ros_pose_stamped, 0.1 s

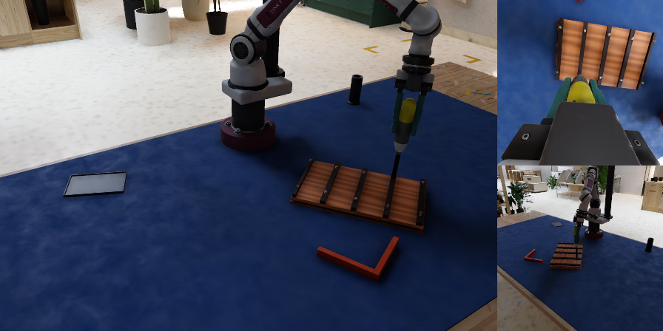R 427 179 173, 14 -17 -98, -77 -64 0, 33. Camera 1036 -634 653, -72 45 -53, 52 85 1
pose: {position: {x: 0.4273, y: 0.1786, z: 0.1733}, orientation: {x: 0.900, y: -0.423, z: 0.099, w: 0.047}}
gripper: {position: 0.0328}

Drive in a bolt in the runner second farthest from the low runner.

pose: {position: {x: 0.4273, y: 0.1785, z: 0.1694}, orientation: {x: 0.900, y: -0.423, z: 0.098, w: 0.045}}
gripper: {position: 0.0228}
